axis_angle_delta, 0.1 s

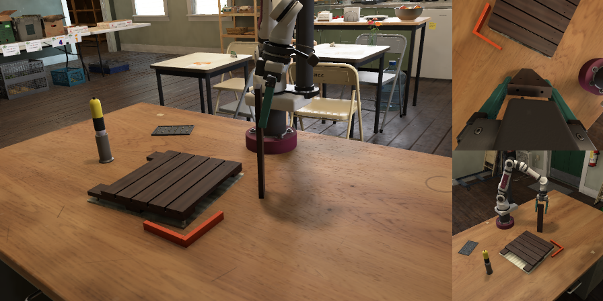R 293 171 210, 10 -19 -98, -88 -47 0, 70. Camera 1049 673 506, -71 -59 -38, -62 78 -7

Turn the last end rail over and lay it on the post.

position: -0.2 0.3 -0.6; rotation: -0.89 -0.46 0.00 9.7
